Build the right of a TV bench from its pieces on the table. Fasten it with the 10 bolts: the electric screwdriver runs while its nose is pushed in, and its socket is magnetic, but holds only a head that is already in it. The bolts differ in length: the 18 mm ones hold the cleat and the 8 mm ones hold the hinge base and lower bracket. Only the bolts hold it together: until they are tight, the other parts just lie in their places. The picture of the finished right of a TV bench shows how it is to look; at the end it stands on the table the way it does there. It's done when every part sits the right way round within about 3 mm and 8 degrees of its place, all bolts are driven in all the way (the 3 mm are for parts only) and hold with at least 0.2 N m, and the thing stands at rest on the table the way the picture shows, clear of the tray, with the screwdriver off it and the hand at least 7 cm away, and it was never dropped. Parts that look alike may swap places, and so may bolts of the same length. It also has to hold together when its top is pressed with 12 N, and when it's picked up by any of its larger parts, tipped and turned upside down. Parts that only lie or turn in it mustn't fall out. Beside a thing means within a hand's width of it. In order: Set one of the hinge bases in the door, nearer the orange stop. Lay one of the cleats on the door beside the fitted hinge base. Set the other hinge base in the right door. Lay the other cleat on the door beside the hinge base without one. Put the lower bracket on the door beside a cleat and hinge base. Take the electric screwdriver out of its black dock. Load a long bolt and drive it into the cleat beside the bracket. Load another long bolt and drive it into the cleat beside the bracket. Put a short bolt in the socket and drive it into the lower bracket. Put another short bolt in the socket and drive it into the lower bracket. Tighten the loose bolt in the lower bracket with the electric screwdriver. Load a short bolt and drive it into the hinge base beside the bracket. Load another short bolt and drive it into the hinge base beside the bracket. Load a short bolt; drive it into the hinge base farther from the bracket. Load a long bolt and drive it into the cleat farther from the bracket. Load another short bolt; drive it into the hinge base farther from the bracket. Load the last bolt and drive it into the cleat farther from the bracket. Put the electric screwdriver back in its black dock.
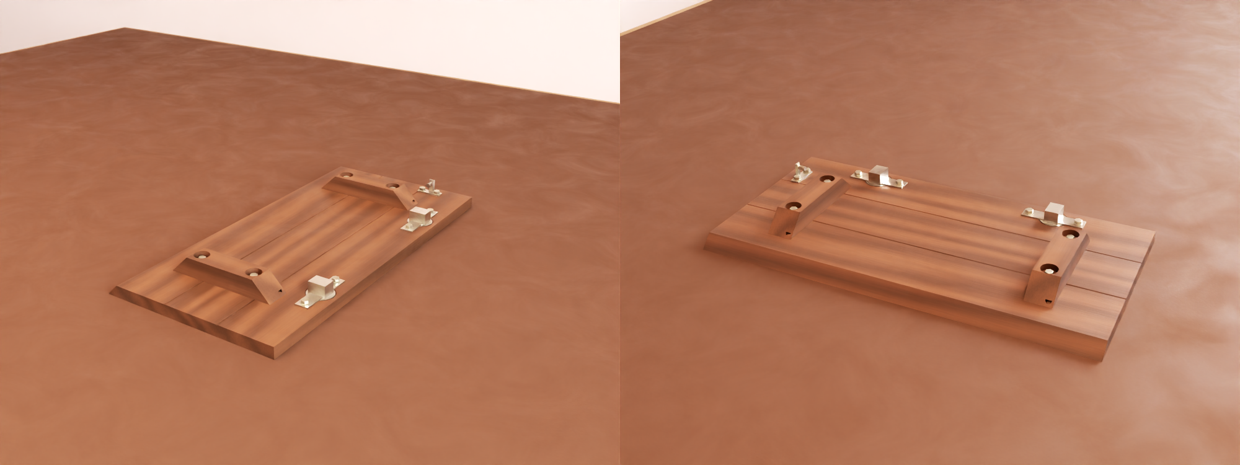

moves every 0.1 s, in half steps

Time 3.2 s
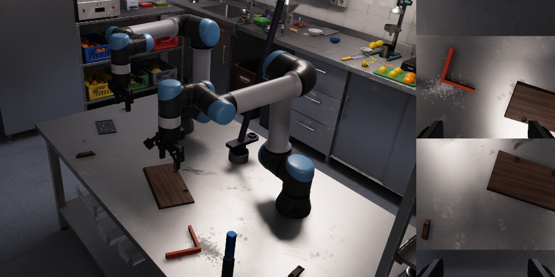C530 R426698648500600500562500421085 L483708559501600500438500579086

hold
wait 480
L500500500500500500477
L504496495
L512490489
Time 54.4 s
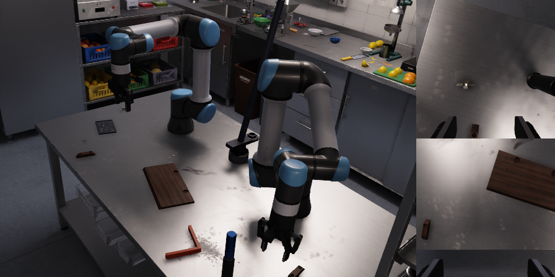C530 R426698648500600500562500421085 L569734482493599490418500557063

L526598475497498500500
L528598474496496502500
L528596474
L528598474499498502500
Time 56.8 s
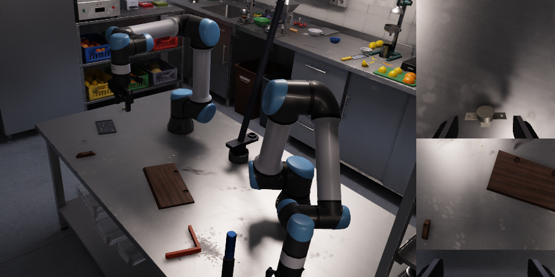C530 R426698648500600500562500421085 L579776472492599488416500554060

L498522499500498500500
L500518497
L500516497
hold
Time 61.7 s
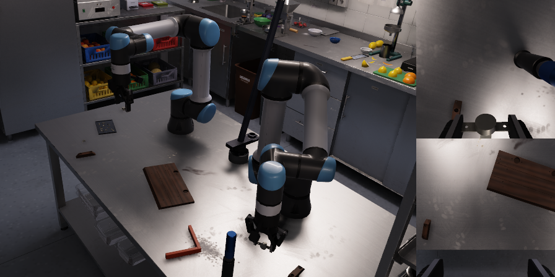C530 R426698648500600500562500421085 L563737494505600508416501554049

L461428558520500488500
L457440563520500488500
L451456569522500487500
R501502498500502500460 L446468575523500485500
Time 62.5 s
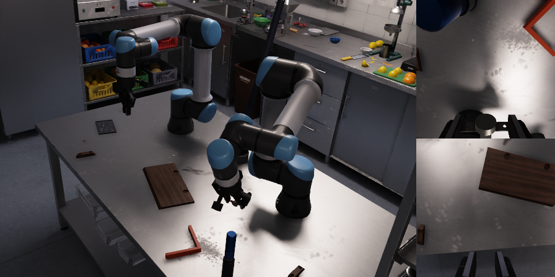C530 R432702644498600496553498415024 L539721527526588539416501554049

R563536457488534505500 L439500590526498485500
R571542450485538505500 L438500591526498485500
R574544450483540504500 L439500587527498484500
R578546449483542504500 L437500589527500484500
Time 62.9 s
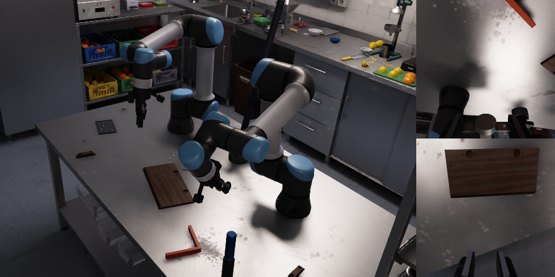C530 R448711634492599488527490404024 L526721546536576554416502554049

R580546447482540503500 L437504589529500485500
R578546449480540502500 L439508587526498485500
R578544449479540500500 L441520584526498485500
R578544449480540499500 L442530580525498487500
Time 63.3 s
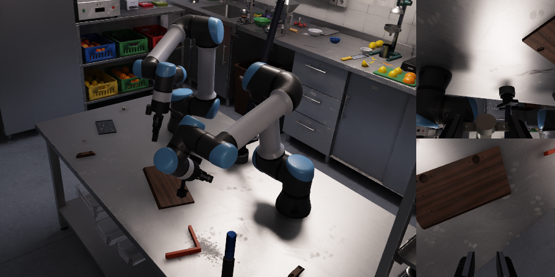C530 R465720623486597478497478403024 L513723565544562566416501554049

R577544450480538499500 L448542574523498485500
R580544450479538497500 L449552572522498487500
R577542450477538496500 L450560568520498488500
R575544449477538496500 L450566568520498488500
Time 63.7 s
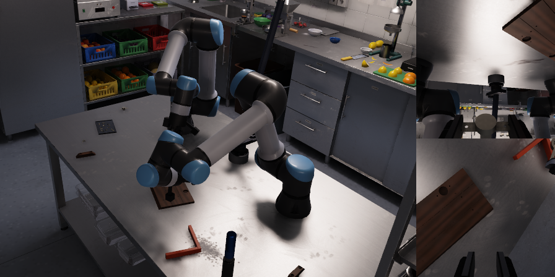C530 R482729612480593469469464412024 L501735580549546574416501554049

R575544449477536496500 L453570568519498487500
R564542452478532495500 L454566563518498489500
R540542463485522495500 L459560557516498490500
R515540473491510498500 L467550548515498492500
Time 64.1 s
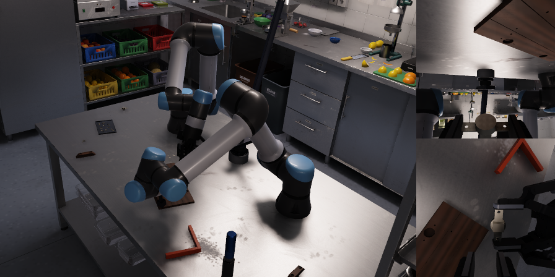C530 R493738604476590463452456424024 L493746591552534579416502554049

R502530483 L477536533510498495500
R497518492 L486522520505498497500
R495508496
R498502499 L497502503
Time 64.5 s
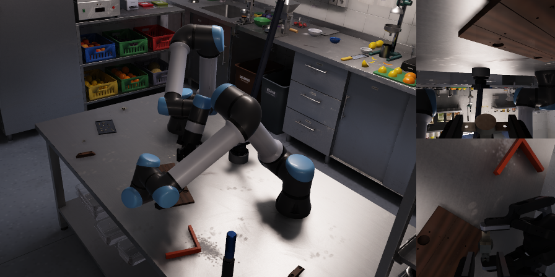C530 R493742601476589462451455426024 L489752596552528581416501554049

hold
hold
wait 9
R498504499
R495512496
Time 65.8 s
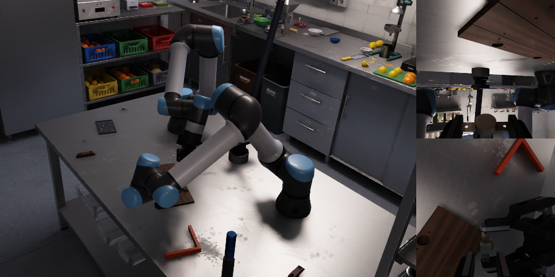C530 R493742601476589462451455426024 L489752596552529581416501554049

R492520493
R492522491500502500500
R494518492
R495516493
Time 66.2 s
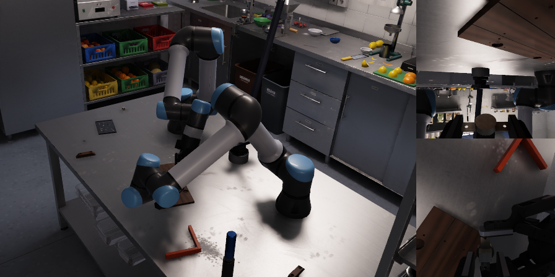C530 R491747600475589462450455426024 L489752597552529581416501554049

R497514495
R498508496
hold
hold
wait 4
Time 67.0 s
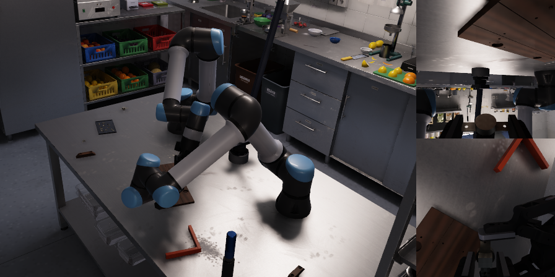C530 R491748599475589462450455426024 L489752596552529581416501554049

R500500500500500500476
hold
hold
hold
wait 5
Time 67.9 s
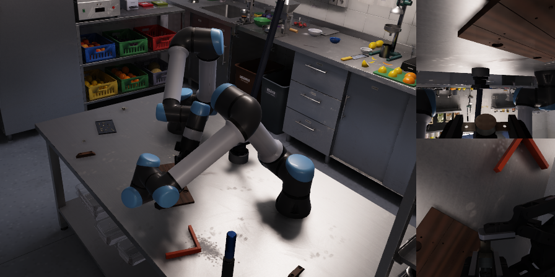C530 R491748599475589462450455426014 L489752596552528581416501554049

L500500500500500500514
L500500500500500500509
hold
hold
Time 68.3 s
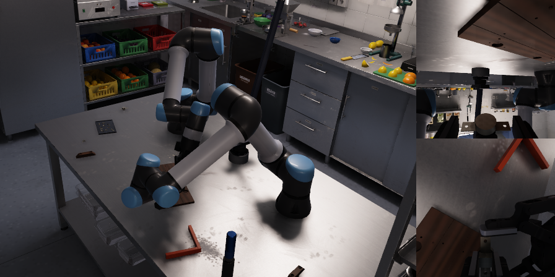C530 R491748599475589462450455426014 L489752596552528581416501554058

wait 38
R500504506501504496500 L497498495
R504510511504508493500 L492494485
R506522521507516485500 L484490473
R508534531513526479500 L481488460499500502500
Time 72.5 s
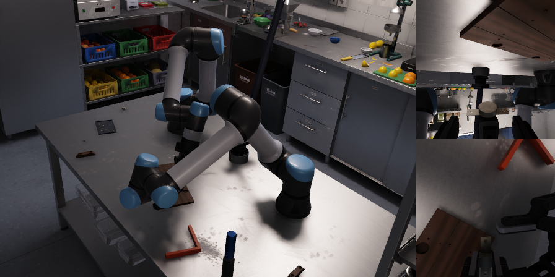C530 R491750600477591465445458428014 L488751594552529581416501554058

R512546542518538473500 L506494450495500506500
R515554550523546470500 L542504444488502511477
R517558554528550471500 L569512441481502516500
R517560554529550472500 L580514440479502519500
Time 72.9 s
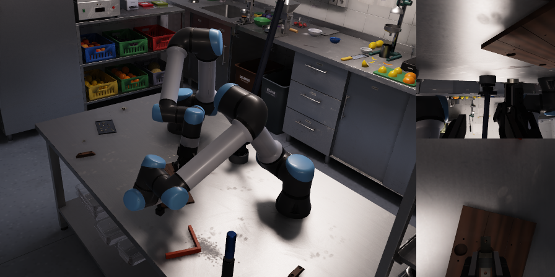C530 R494762611490599486416484447014 L495751582550539578416499554033

R512556542523540480500 L585514438477502520500
R506548524515524489500 L583514440477504517500
R504536511508512494500 L586514439476504519500
R502524504 L585514441476504519500
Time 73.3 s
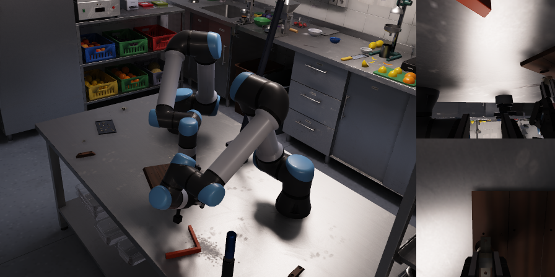C530 R496773618499600500406499466014 L513754569544557570417496555035

R499512502 L583512440476504519500
R500504500 L583512440476504519500
L585512438477504517500
R500500500 L585512438476506516500
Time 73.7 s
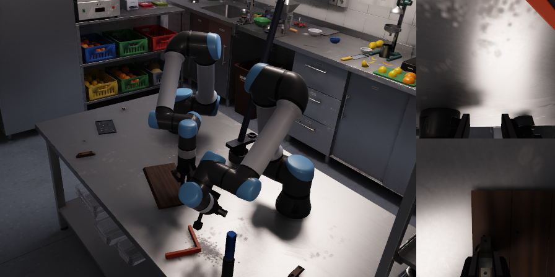C530 R496774618500600500406500466014 L530757557537571560418494557035

L585512438476506516500
L585512438476506516500
L585512438476506516500
L582512438476504516500
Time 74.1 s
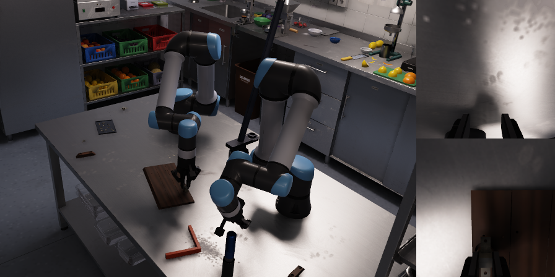C530 R496774618500600500406499466014 L550760543527585545421493561035

L585514438474504518500
L586514439476506516500
L586514439474506515500
L585512438474506515500
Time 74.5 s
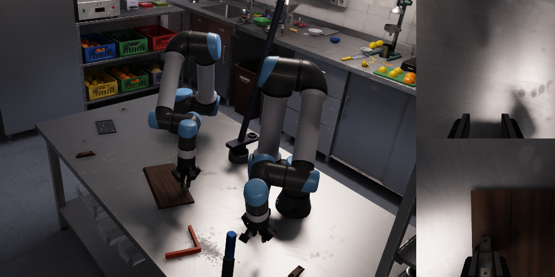C530 R496774618500600500406499466014 L569763529517594529423494564035

L585512438474506515500
L583512440475504513500
L585512438475504513500
L583512437475506513500
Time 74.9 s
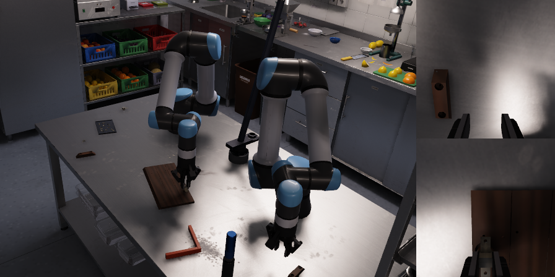C530 R496774618500600500406499466014 L587766516505599512426496567035

L565518448480504512500
L547526464485502508500
L528530479490502502500
L508526494
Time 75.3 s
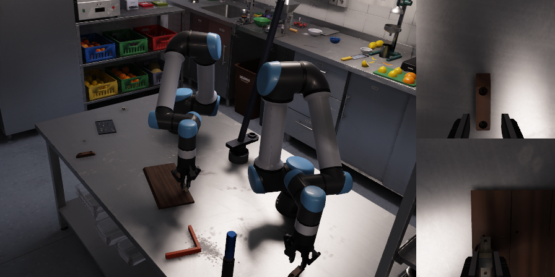C530 R496774618499600500406499466014 L598771508499600502427498569035

L501516498
L500506500
hold
hold
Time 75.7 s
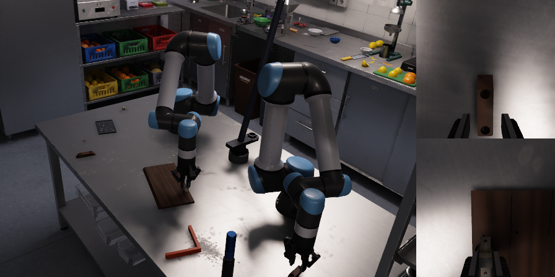C530 R496774618499600500406499466014 L598773508500600501428499569035

hold
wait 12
R503500503502500501500
hold
hold
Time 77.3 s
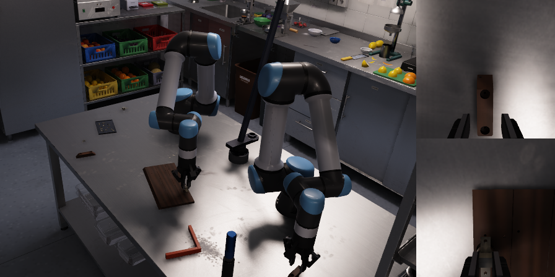C530 R496774618499600500406499466014 L598773508500600501428499569035

hold
R500502500
hold
R500502500
R500502500
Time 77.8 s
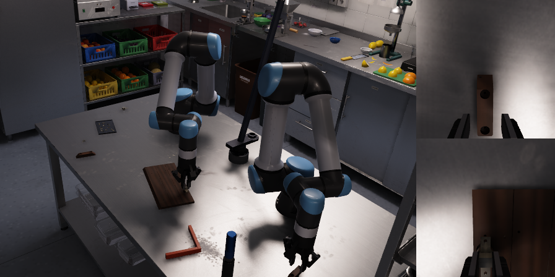C530 R496775618499600500406499466014 L598773508500600501428499569035

R502504501
hold
R500502500
R498502499
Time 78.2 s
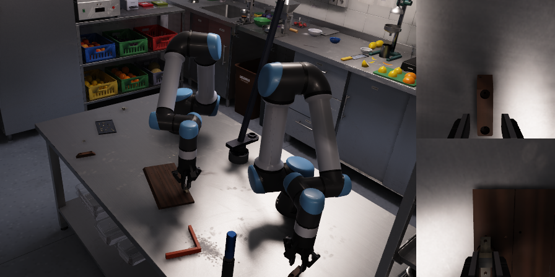C530 R497775618499600500406499466014 L598773508500600501428499569035

R500504500
hold
R500502500
R500502500
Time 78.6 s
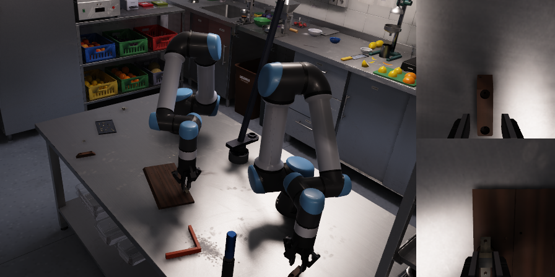C530 R497776618499600500406499466014 L598773508500600501428499569035

R500504500
hold
R500502500
R500504500
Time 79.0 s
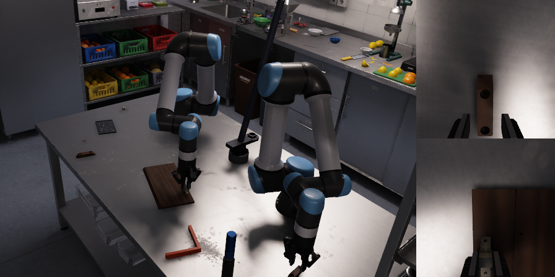C530 R496777618499600500406499466014 L598773508500600501428499569035

R500506500
R500506500
R500504500
R500504500
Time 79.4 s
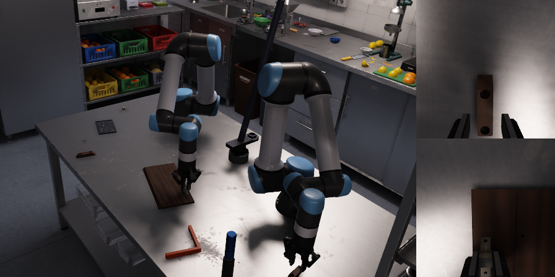C530 R496778618499600500406499466014 L598773508500600501428499569035

hold
R500500500
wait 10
R500500500500500500514
R500500500500500500508
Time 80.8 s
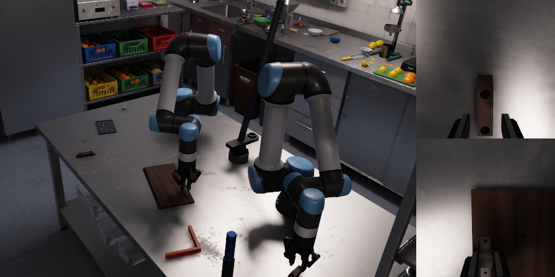C530 R496778618499600500406499466025 L598773508500600501428499569035

hold
hold
hold
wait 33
L500504500500500500497
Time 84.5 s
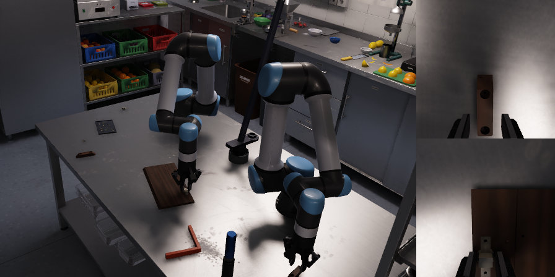C530 R496778618499600500406499466022 L598773508500600501428499569035

L500514500
L500522500
L501524498
L501520498
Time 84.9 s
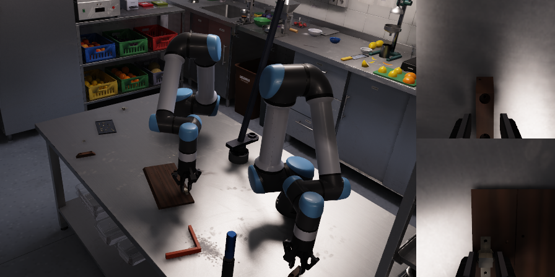C530 R496778618499600500406499466022 L598777508500600501428499569032

L500518500
L500514500
hold
L500502500
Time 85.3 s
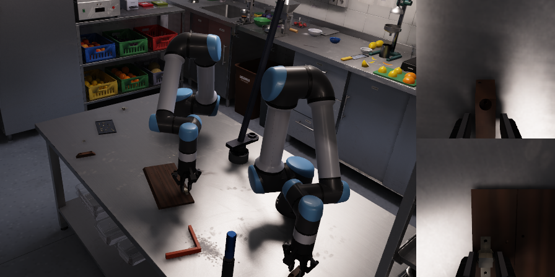C530 R496778618499600500406499466022 L598780508500600501428499569032

hold
hold
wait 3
L500500500498500499468
hold
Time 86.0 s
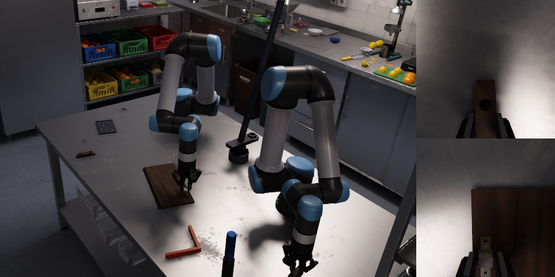C530 R496778618499600500406499466022 L598780508500600500428500569020

L500500500500500500500
hold
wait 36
L500498500
R500492500 L500488500
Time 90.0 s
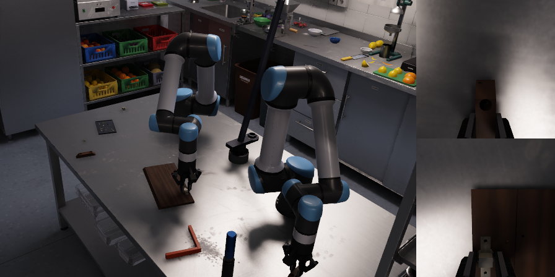C530 R496778618499600500406499466022 L598780508500600500428500569020

R500480500 L499474502
R496464502500498500500 L483468517500502500500
R489454504500496500500 L461470533500504500500
R463466518500484500500 L441482550500506500500
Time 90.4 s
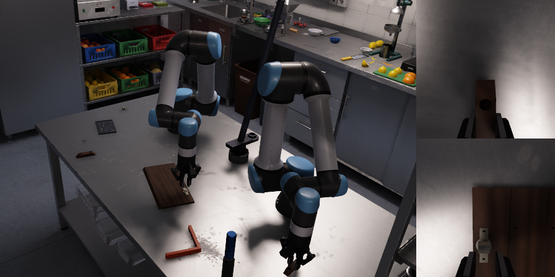C530 R495771619499600500407499464022 L594774511500600500428500570020

R433486538500472500540 L428494562502508501500
R417498550501464498540 L422498567502510501500
R413498555501462498536 L419496570502510501500
R414500558500462500500 L419496573502510501500
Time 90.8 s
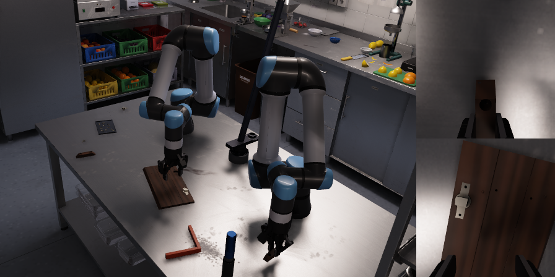C530 R479769628500600500418500442062 L578773526500600500433500574020

R413500562500460500500 L420498571502510501500
R416500565500460500500 L419500570502510501500
R419502567500462500500 L417500569502508501500
R419502573500462500500 L416498570500508503500
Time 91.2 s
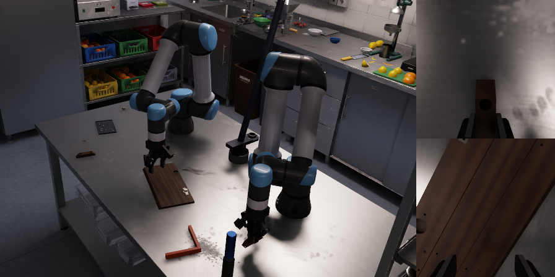C530 R463769640500600499436499423063 L562773539501600500438501579020

R421500574500462503500 L417496569502510504500
R422498578500460503500 L416494570503510503500
R427500579502460501500 L417496569502510501500
R430500579500462500500 L420498569502510501500
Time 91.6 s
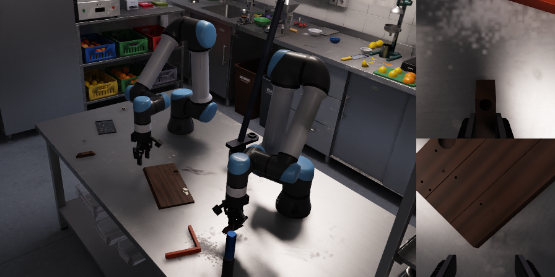C530 R443769659501600498466498406063 L542772556501600500445501583020

R430500582500462500500 L419498570503510503500
R434498586502462501500 L418498572503508503500
R439498587502462501500 L417498569502508504500
R440498591500460503500 L416498570500510503500
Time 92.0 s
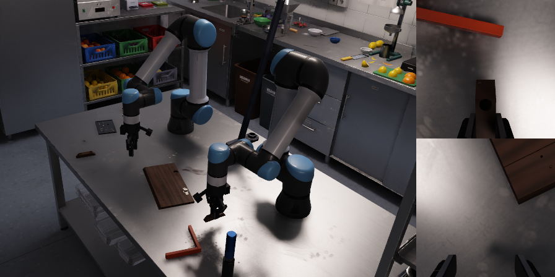C530 R429769677502600497494497400063 L525771571501600500450500587020

R440500591500460503500 L416498570502510501500
R443500591502462501500 L417500569503510503500
R446500594502462501500 L417500569503508503500
R449500596502462501500 L419498570502508501500
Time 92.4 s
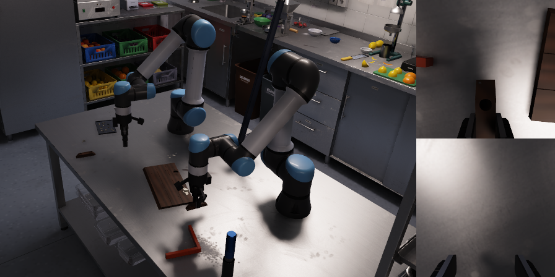C530 R418769695502600496520496402063 L509771584501600500456500590020

R453500594502462501500 L420496569502510501500
R458502595502462501500 L417496569503510503500
R458500598500462503500 L419498567503510503500
R461500598500462503500 L435508555500508503500
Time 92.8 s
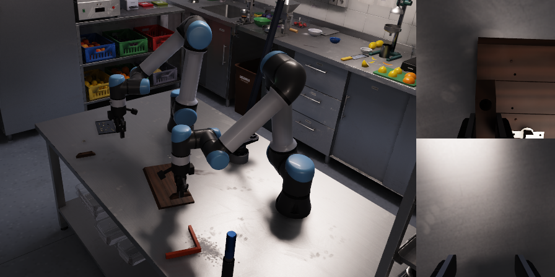C530 R408769716502600495548495412063 L492770599501600501462500593020

R464500601502460501500 L452520541
R469500597502462501500 L475524520502502501500
R471500599502462501500 L489524507
R474500599502460501500 L498514499
